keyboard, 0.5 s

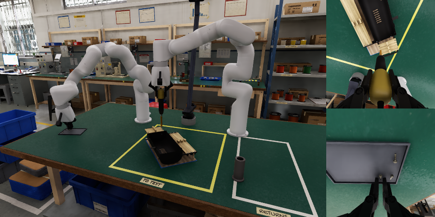R -631 496 1226, 2 97 26, -100 0 6, 8. L -17 255 1075, -1 100 -1, -100 -1 4, 34. Camera 530, -1 30 95, 100 2 0

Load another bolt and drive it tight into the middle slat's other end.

L> f6 s1 x34
